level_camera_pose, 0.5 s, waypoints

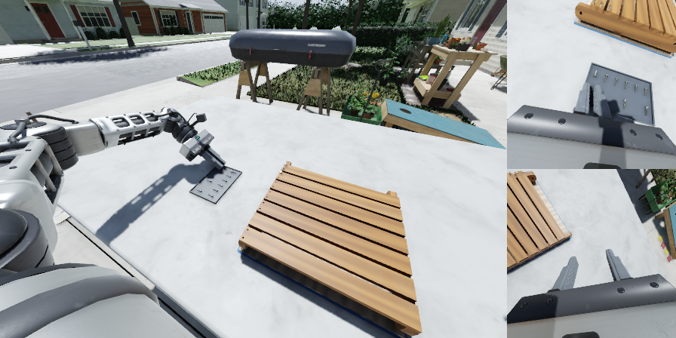R 428 81 197, 3 79 61, 66 -48 58, 52. L -111 359 453, 73 62 -29, -36 -1 -93, 9. Base. Head 28 40. Camera 382, 0 64 77, 100 0 0
R607520299503579561566452558052 L472590363573562471464499407009 B500500500 E500500

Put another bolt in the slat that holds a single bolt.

L472590362573561471464499407009 E499500
